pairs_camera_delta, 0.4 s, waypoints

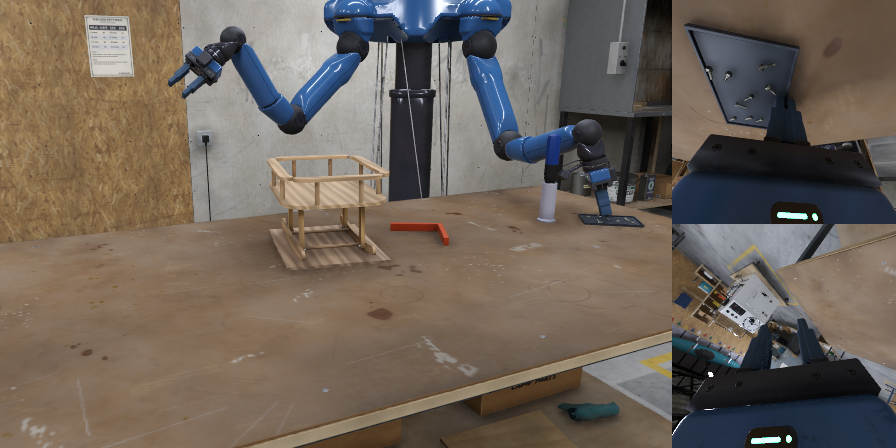R -427 -373 1563, -59 71 -39, 75 66 5, 38. L 752 -38 1602, 30 94 17, 22 -25 94, 3. Base. Camera 406, 0 -96 -26

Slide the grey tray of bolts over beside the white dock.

R: position x=+0 y=+0 z=+1 rotation rx=-0.1 ry=-0.2 rz=-0.1 | L: position x=-9 y=-10 z=+40 rotation rx=+0.6 ry=+0.0 rz=+0.1 grip=-3 | base forward=+0 left=+0 turn_left=+0.0
